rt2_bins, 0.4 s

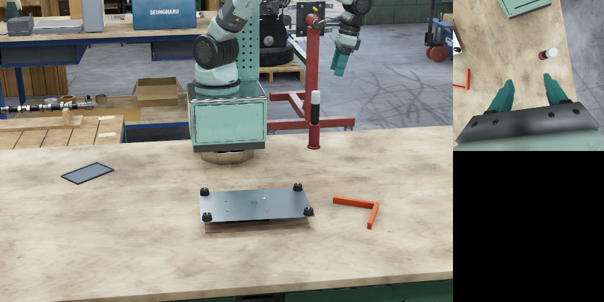R 65 367 311, -4 -23 -97, -100 10 2, 61. Camera 2013 -197 838, -92 9 -38, 10 99 -2

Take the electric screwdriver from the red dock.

0 80 106 101 159 124 212 89
